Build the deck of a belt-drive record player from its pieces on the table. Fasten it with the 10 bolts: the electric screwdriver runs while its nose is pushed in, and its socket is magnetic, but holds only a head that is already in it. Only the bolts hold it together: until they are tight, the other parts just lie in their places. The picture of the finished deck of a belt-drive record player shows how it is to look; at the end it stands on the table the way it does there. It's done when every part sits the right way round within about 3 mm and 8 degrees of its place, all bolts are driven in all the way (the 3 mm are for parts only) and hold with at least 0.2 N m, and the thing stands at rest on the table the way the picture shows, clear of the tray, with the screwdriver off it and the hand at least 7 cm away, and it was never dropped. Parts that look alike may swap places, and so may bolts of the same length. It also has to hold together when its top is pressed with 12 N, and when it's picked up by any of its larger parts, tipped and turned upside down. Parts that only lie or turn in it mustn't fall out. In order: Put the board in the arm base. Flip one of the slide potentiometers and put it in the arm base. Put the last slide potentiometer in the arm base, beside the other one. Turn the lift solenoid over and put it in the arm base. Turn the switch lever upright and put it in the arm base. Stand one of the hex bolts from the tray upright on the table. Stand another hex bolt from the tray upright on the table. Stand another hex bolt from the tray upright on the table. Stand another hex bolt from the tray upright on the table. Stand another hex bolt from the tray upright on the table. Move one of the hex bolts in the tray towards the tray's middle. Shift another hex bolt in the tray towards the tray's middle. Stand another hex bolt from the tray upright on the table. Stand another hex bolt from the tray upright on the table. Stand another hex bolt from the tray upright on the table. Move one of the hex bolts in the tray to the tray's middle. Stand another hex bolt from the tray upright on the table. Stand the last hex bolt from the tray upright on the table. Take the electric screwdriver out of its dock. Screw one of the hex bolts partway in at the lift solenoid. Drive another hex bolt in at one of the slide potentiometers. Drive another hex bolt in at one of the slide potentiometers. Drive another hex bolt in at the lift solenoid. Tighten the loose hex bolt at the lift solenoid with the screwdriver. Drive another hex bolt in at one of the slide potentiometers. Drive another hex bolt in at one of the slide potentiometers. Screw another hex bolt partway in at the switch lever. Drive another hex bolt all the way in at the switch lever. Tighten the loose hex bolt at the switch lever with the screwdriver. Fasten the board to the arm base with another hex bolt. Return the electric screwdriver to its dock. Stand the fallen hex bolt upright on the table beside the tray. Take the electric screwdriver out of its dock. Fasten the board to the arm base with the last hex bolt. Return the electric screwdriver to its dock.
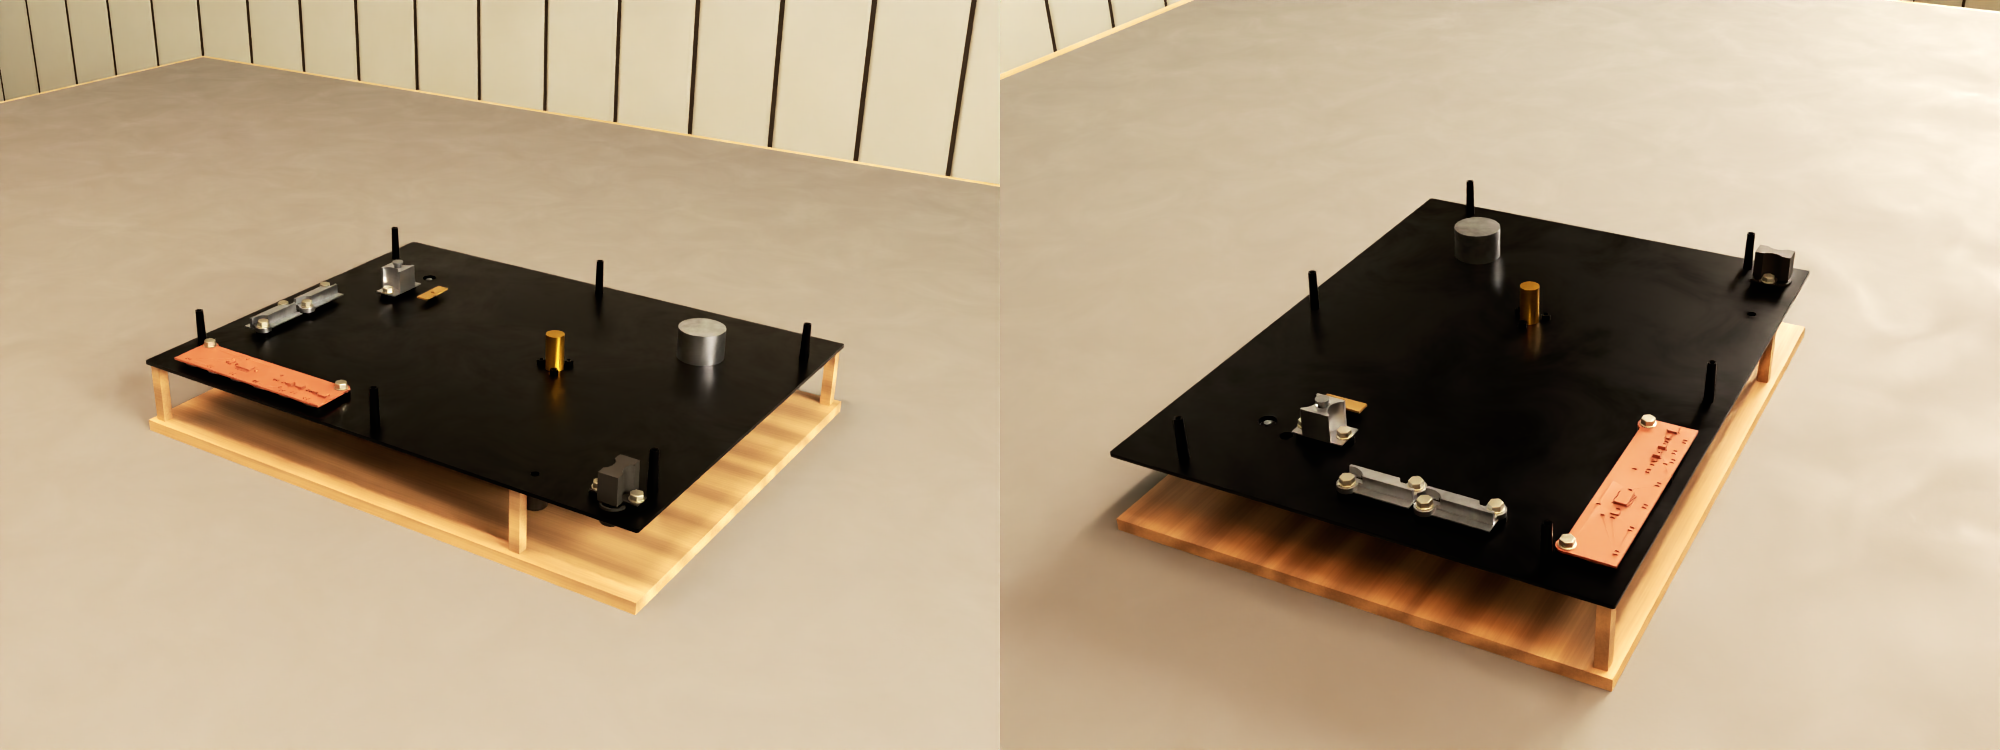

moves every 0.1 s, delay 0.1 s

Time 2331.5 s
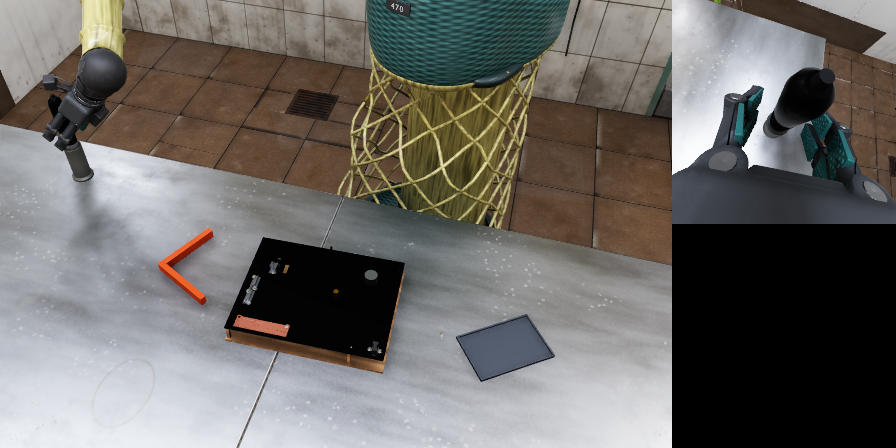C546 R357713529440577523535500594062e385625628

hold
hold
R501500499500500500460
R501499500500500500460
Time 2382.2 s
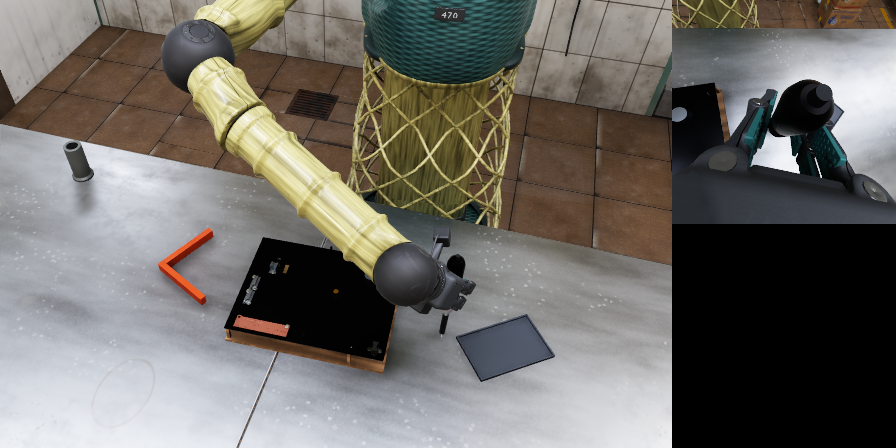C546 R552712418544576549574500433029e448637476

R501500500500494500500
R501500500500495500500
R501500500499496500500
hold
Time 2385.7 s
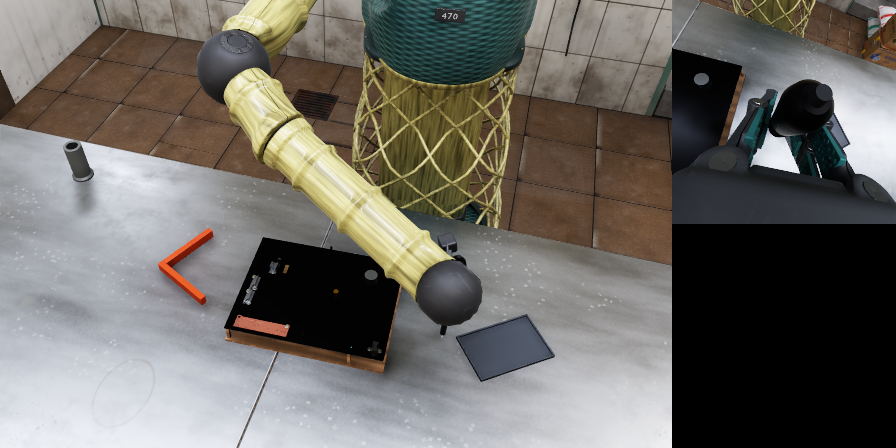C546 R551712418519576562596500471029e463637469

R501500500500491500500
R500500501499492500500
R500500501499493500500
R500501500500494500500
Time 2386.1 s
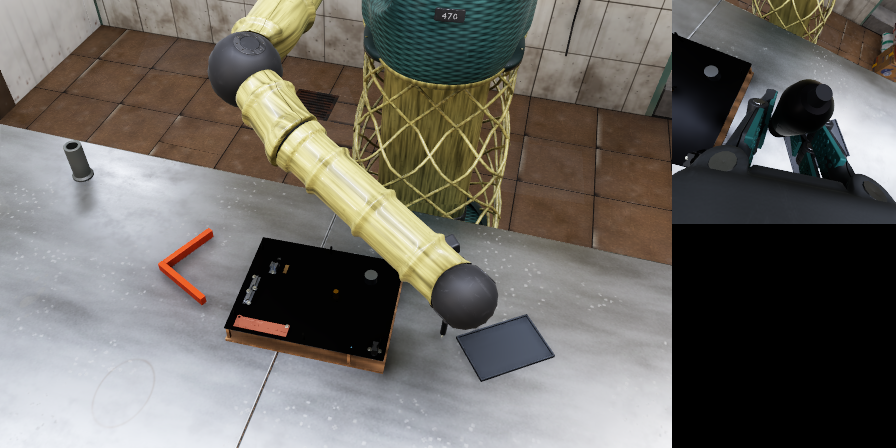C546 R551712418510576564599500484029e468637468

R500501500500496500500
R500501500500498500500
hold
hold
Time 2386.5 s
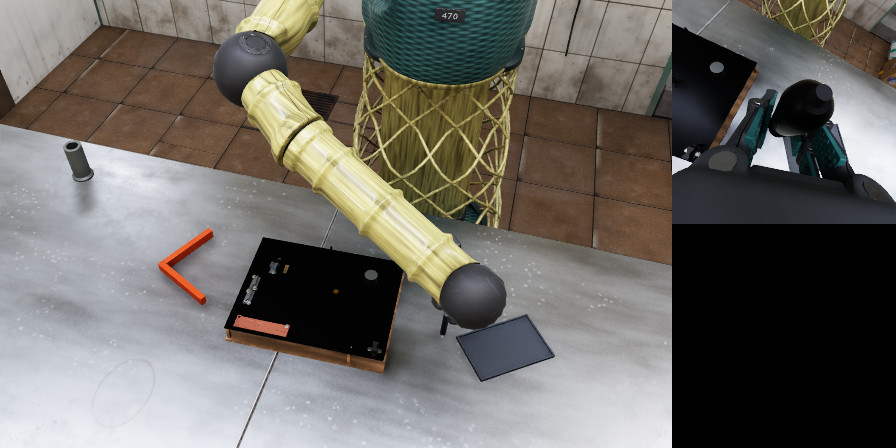C546 R551712418506576565600500490029e470637467

hold
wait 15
R500501501500499500500
R500501501500497500500
R500501500500495500500
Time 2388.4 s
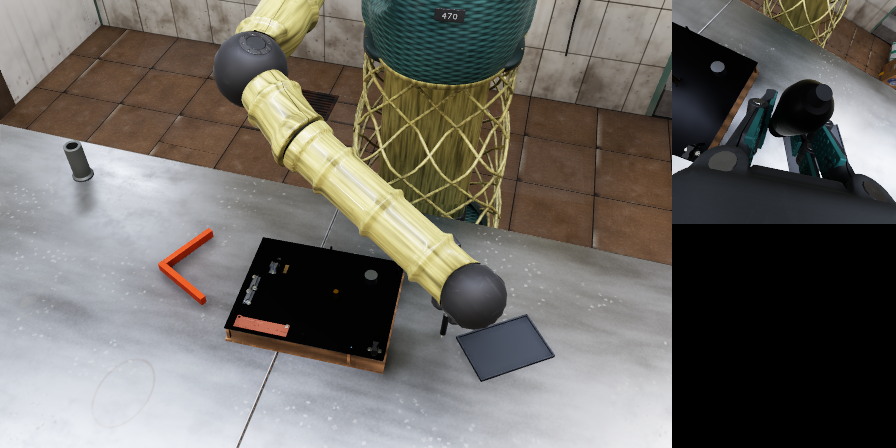C546 R551712418505576565600500492029e470637467

R500500500500493500500
R500500500500492501500
R500501501500492501500e510494497
R500501501500491500500e511491497
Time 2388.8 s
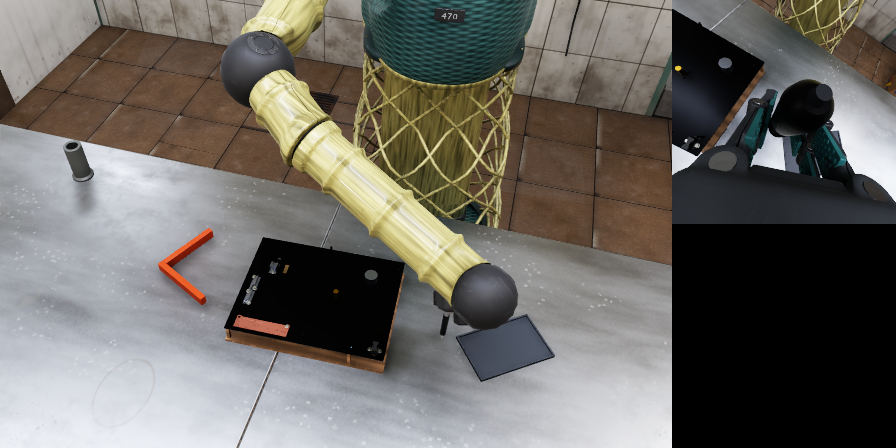C546 R551712418498576565600500502029e473636466

R500500500500490500500e512489496
R500500500500491500500e513489496
R500500500500491500500e512489497
R500499500500491500500
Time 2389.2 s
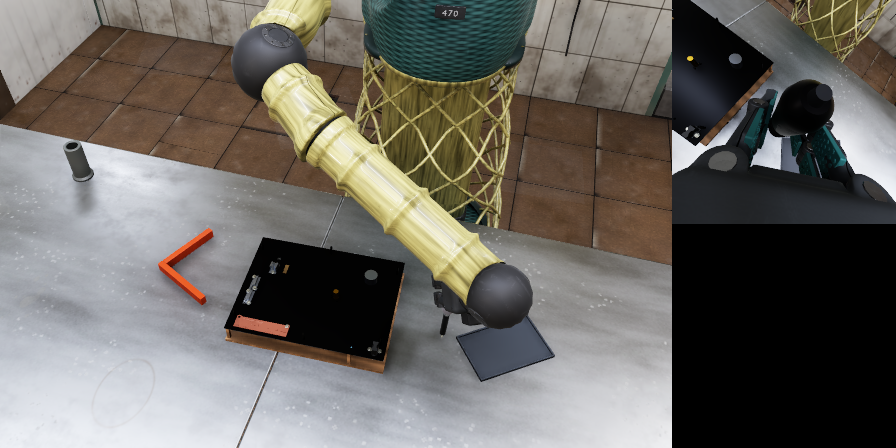C546 R551711418490576564599500516029e478632464

R501502501500490500500e512490497
R500500501500490500500e512487497
R499499500500491500500e511487498
R500499500500491500500e511487498
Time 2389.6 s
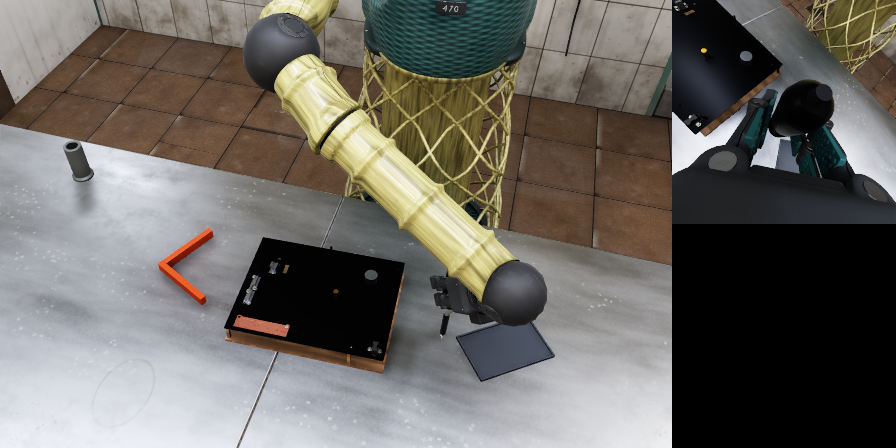C546 R551711418481576562595500530029e483627463

R500501501500492500500e511490499
R500500501500493500500
R500501500500494500500e506494500
R500500500499495500500
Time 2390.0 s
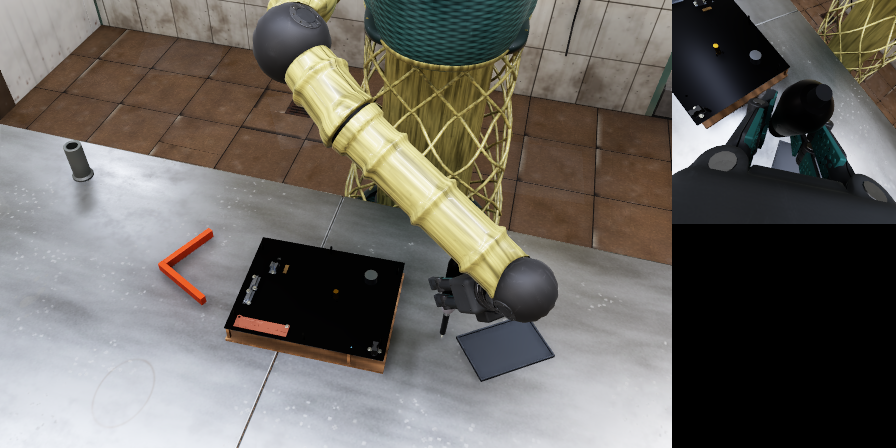C546 R551712418474576560592500540029e487623462

hold
hold
hold
hold
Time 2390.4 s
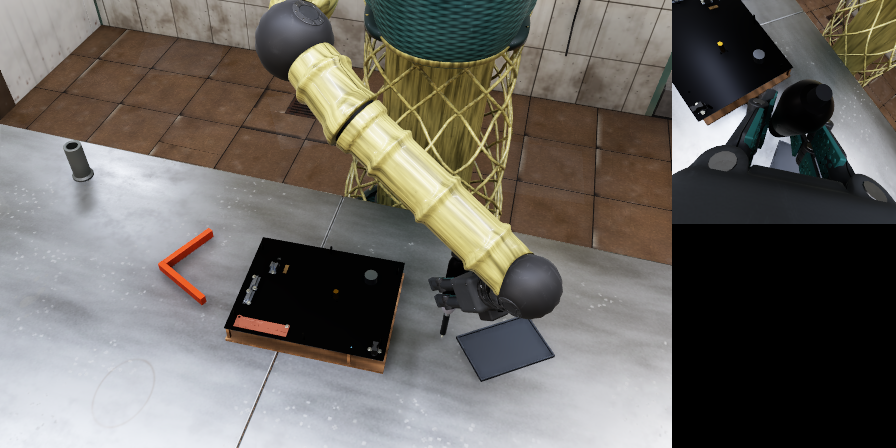C546 R551712418472576558590500543029e488621462

hold
hold
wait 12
R500501500e503495499
R500501500500499500500e506491499
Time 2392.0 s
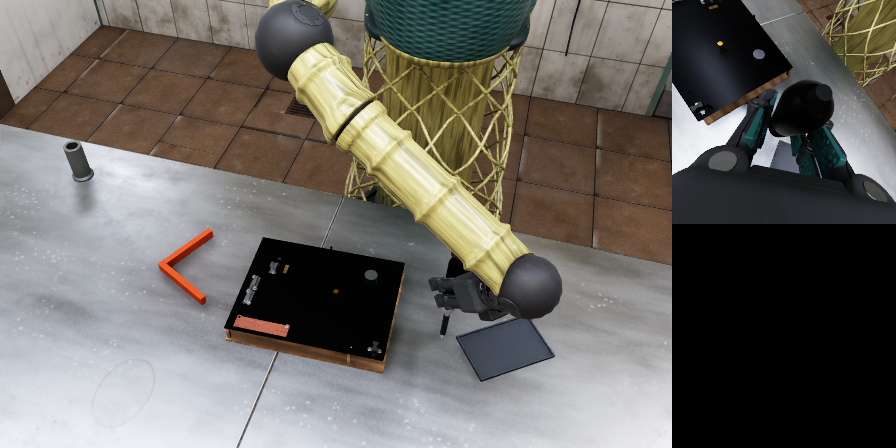C546 R551712418472576558590500543029e488621462

R500500500500496500500e508489498
R500500500500494501500
R500500501500493501500
R499498500500492500500
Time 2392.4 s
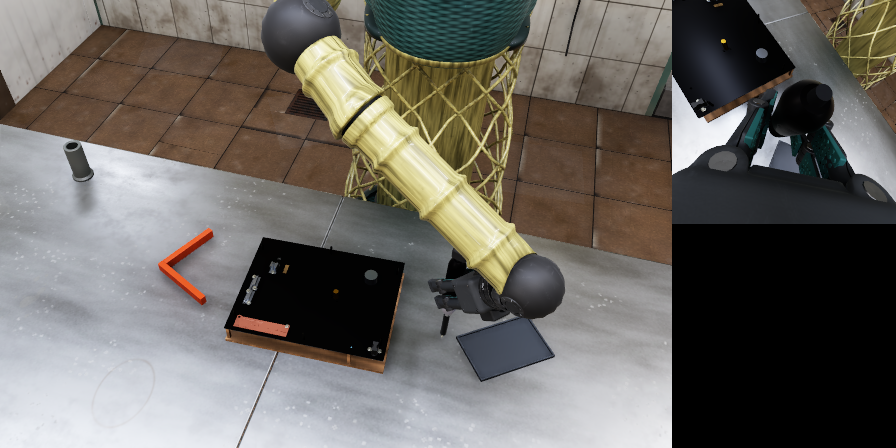C546 R551712418469576557588500548029e491618462

R499501500500491500500
R499500500500491501500
R500500500500490501500
R499500500500490500500
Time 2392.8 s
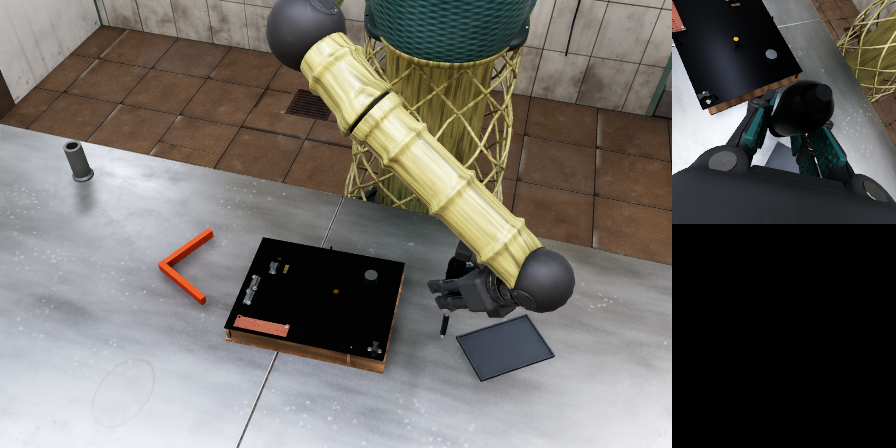C546 R550712418462576553581500559029e493616461

R499500500500491500500
R499500500500491500500
R500500500500491501500
R500500500500491501500
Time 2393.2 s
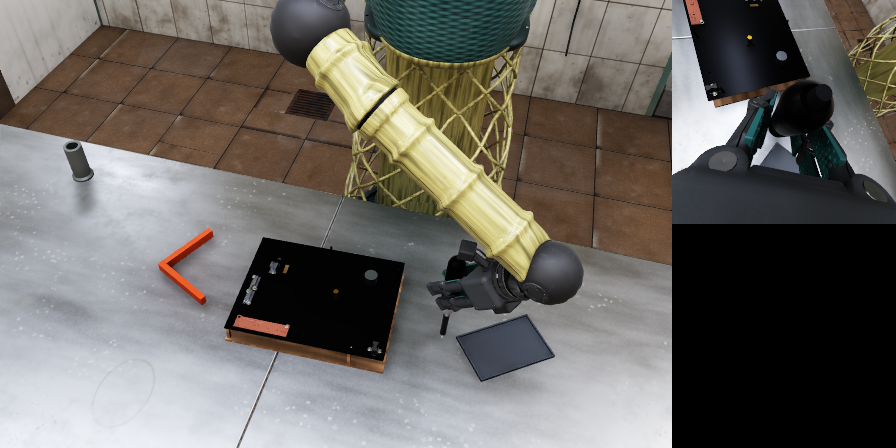C546 R550712418455576547572500569029e494615461

R500500500500490500500
R499500501500491500500
R500499501500492500500
R500499500500494500500
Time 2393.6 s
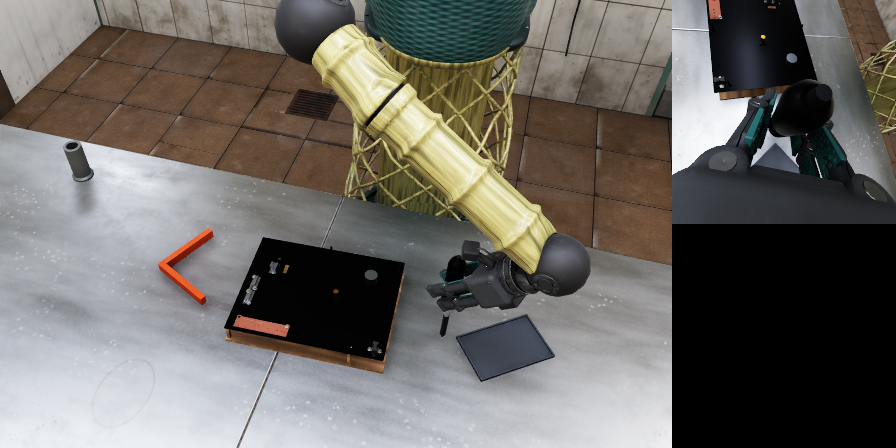C546 R550712418449576540562500579029e496613461

R501499500500495500500
R500499500500496500500
hold
hold
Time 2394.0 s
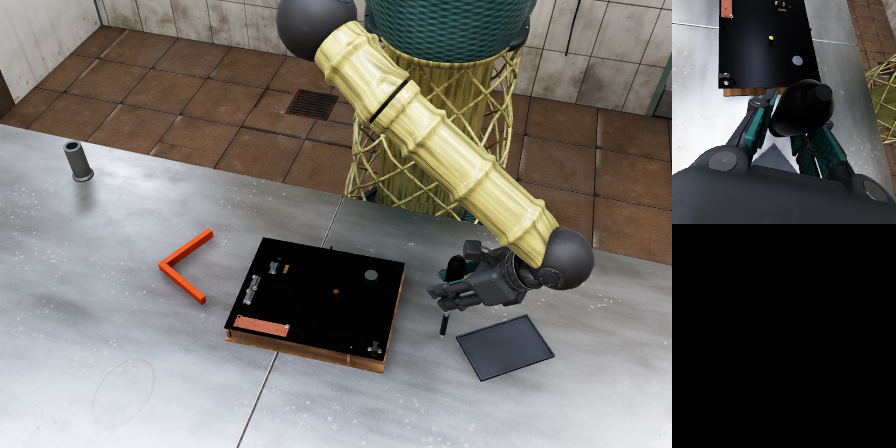C546 R550712418446576536555500583029e496612461

hold
hold
hold
hold
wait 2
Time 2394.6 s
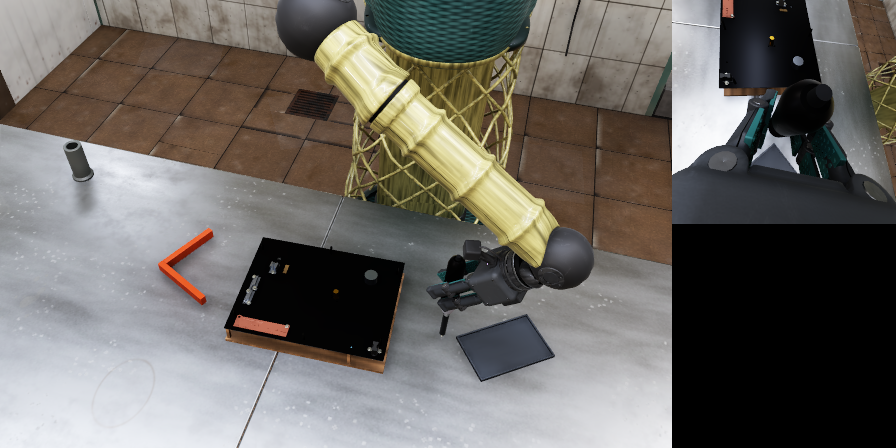C546 R550712418446576536555500584029e496612461

hold
hold
hold
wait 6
R501500500
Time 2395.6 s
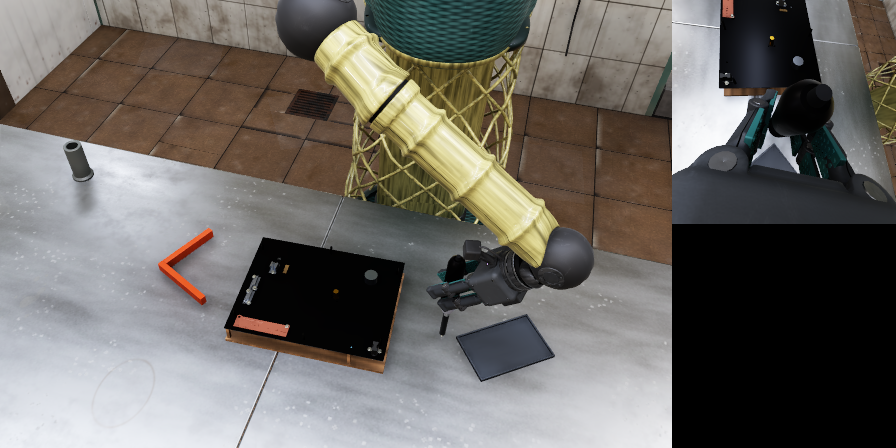C546 R550712418446576536555500584029e496612461

hold
hold
hold
hold
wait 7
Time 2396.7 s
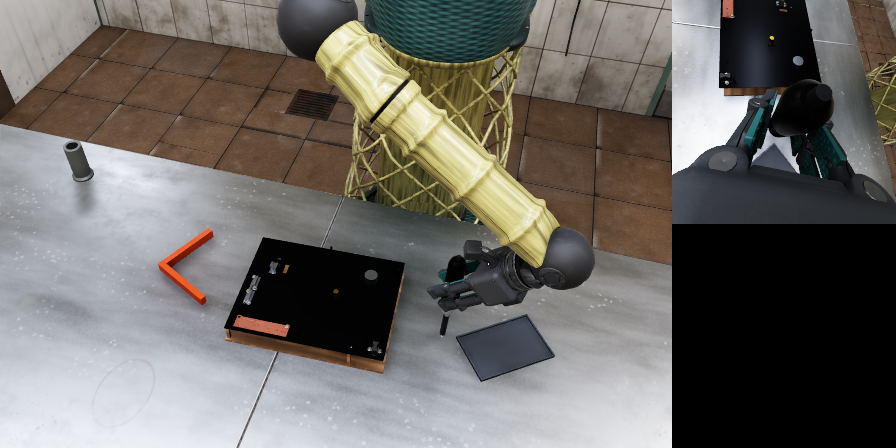C546 R550712418446576536555500584029e497612461

hold
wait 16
R500497500
R500493500
R500489500e501490500
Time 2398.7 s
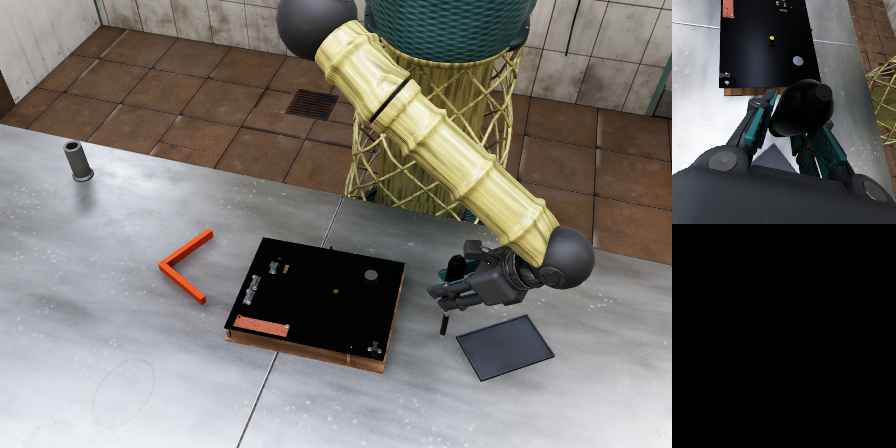C546 R550712418446576536555500584029e496612461

R500486500e503484500
R496484500500499500500e503476501
R489482500500497500500
R477479502500493500500
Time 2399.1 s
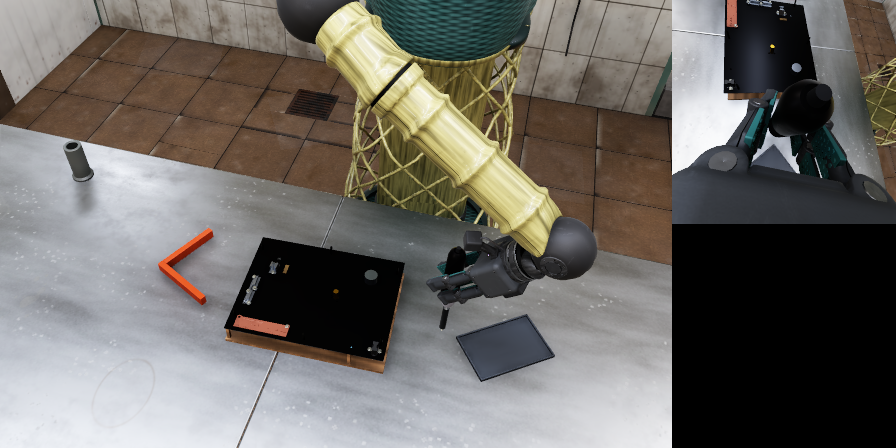C546 R548706418445576535554500584029e497605461

R465477502500489500500
R456480502500486500500
R452483502500485501500
R451486501501484501500
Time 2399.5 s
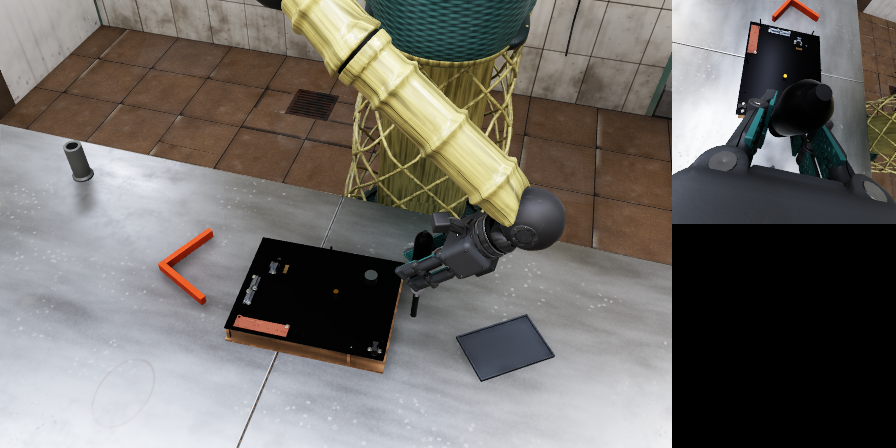C546 R533698419440576525538500592029e486594464

R451487501501484500500
R450489502500484500500
R450490503500484500500
R451491502500484500500
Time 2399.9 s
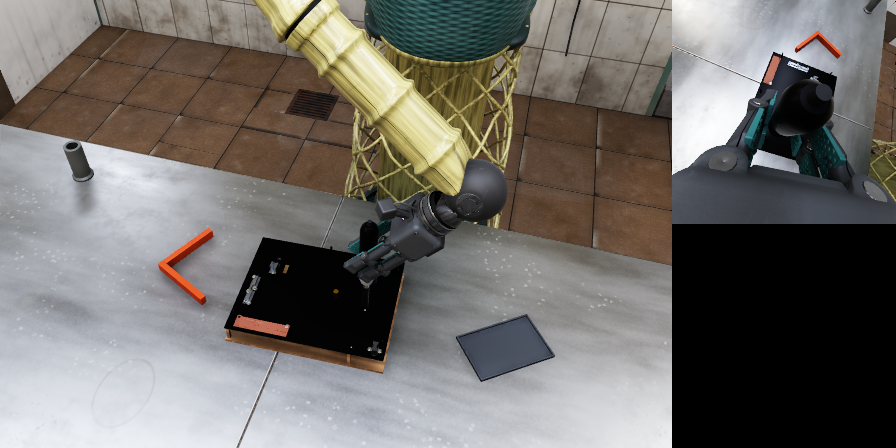C546 R511693419436576510515500599029e469584471

R450492500500484500500
R449495500500483500500
R449497501500483500500
R449499503500484501500
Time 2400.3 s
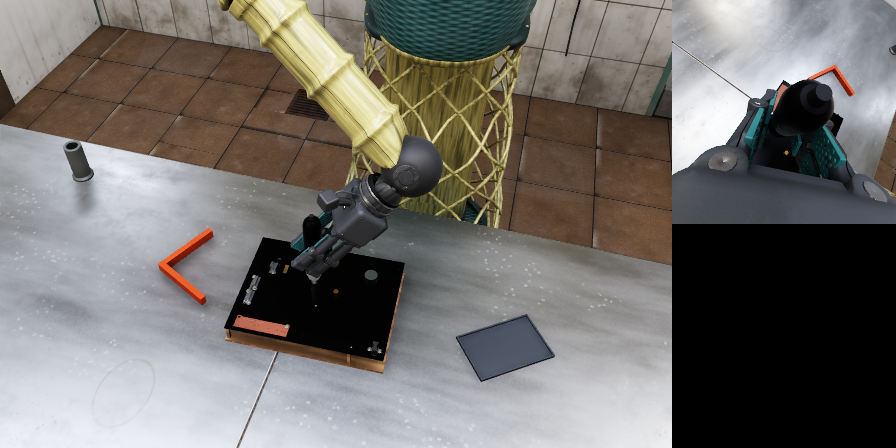C546 R489691419436576493490500600029e452576481

R451500503500484501500e460495530
R453502503500484500500
R454505503500485500500
R462507503500488500500
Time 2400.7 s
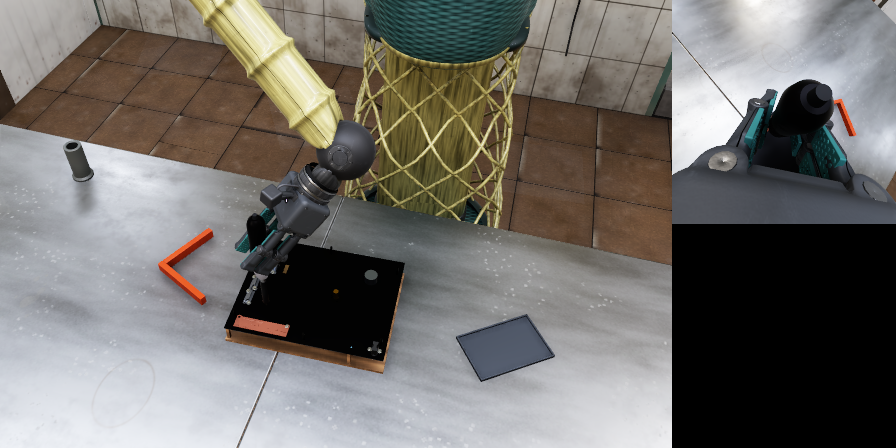C546 R468692420439576478467500594029e435573494

R473510502500491500500
R484510500500494500500
R492510500
R497506501500499500500
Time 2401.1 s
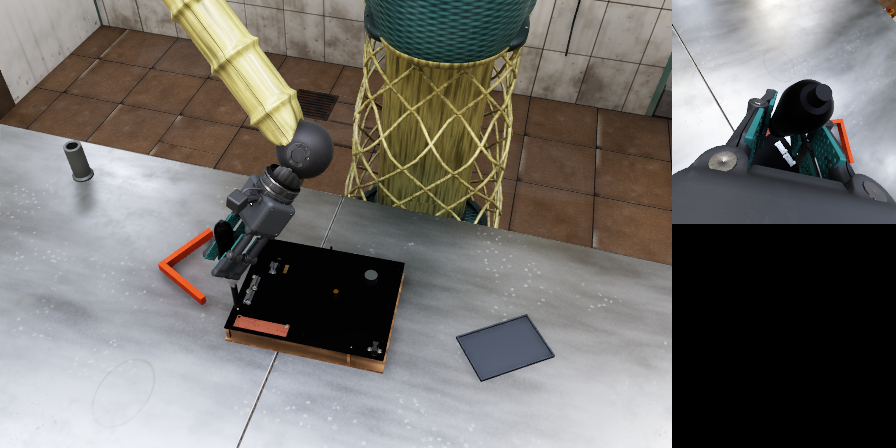C546 R457697421442576471455500590029e426574502

hold
hold
R501499500
hold
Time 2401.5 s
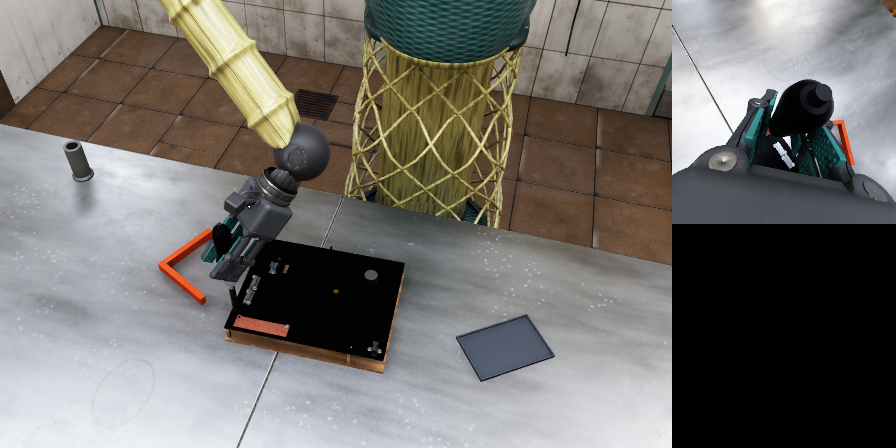C546 R456698421442576471455500589029e425575502

hold
hold
hold
hold
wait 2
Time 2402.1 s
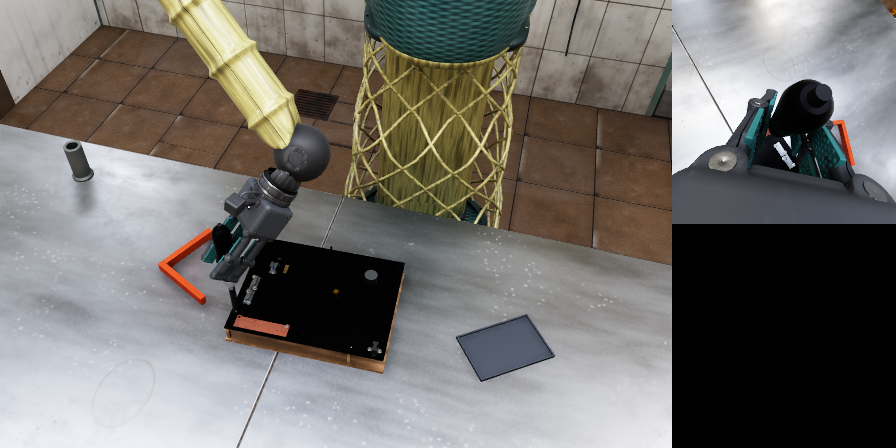C546 R456698421442576471455500589029e425575502

hold
hold
hold
hold
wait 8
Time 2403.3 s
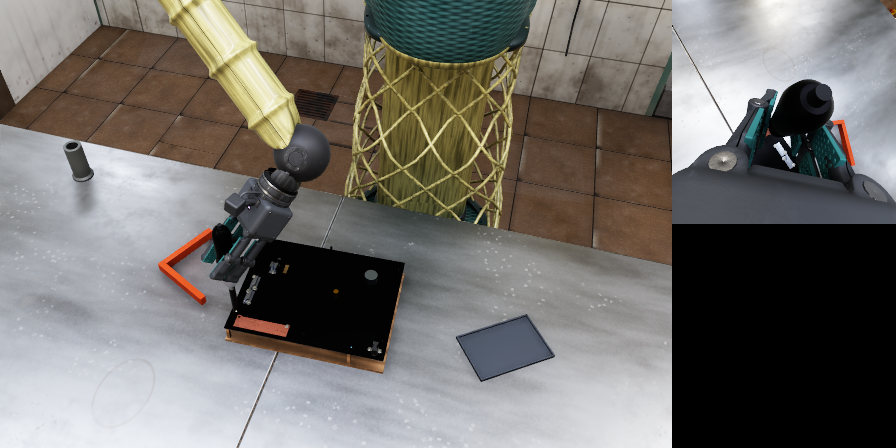C546 R456698421442576471455500589029e425575502

hold
hold
hold
hold
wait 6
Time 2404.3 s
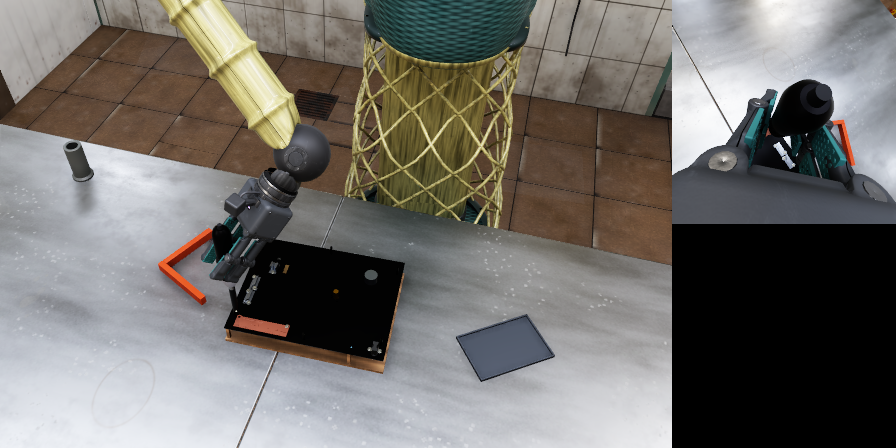C546 R456698421442576471455500589029e425575502

hold
hold
hold
hold
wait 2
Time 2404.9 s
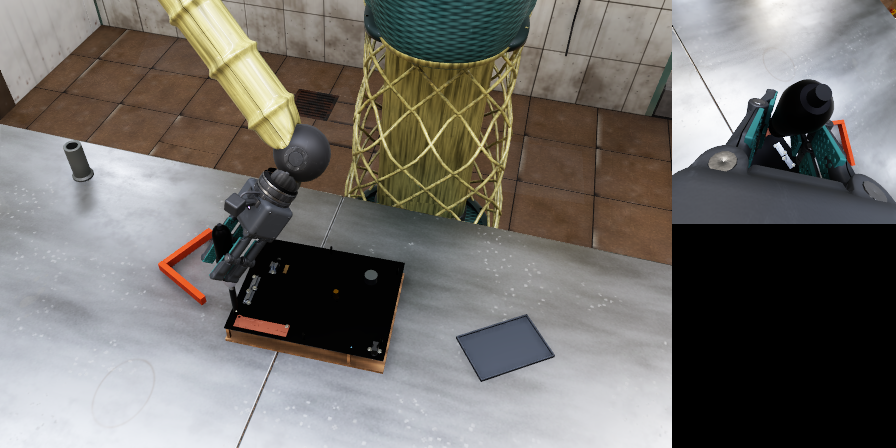C546 R456698421442576471455500589029e425575502

hold
hold
hold
hold
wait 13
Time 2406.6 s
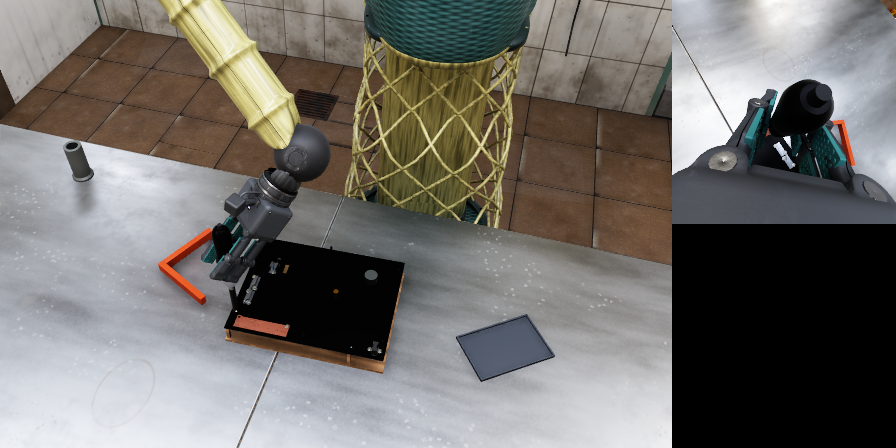C546 R456698421442576471455500589029e425575502

hold
hold
hold
hold
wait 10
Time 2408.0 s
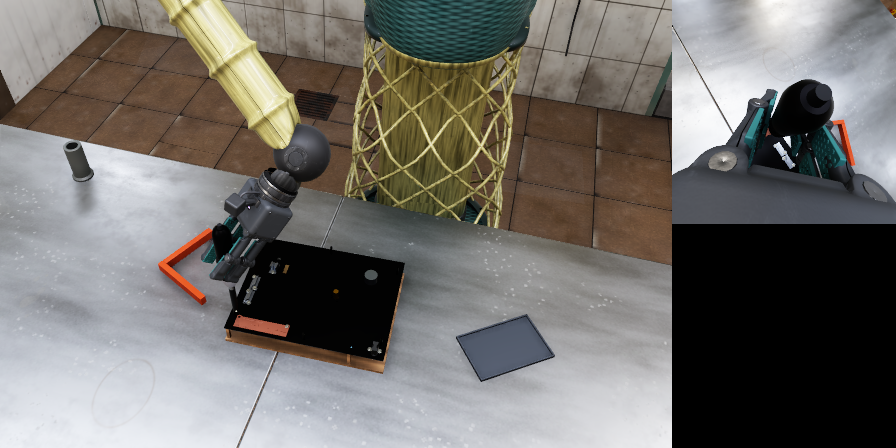C546 R456698421442576471455500589029e425575502

hold
hold
hold
hold
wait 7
